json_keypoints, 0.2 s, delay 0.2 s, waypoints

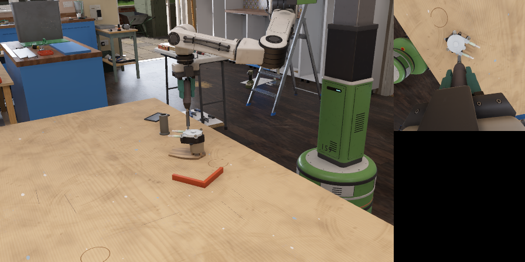R 781 -16 236, 1 1 -100, 99 -16 1, 32. Base. Camera 1453 1291 645, -45 -82 -36, -87 49 -4
{"arm": {"points": [779.6, -17.6, 355.9, 755.1, -12.3, 235.7, 806.2, -20.6, 236.1]}, "base": [0.0, 0.0, 0.000]}

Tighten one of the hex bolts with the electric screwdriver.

{"arm": {"points": [777.0, -20.5, 354.1, 767.4, -18.9, 234.1, 787.2, -22.1, 234.2]}, "base": [-0.1, 0.4, 0.000]}
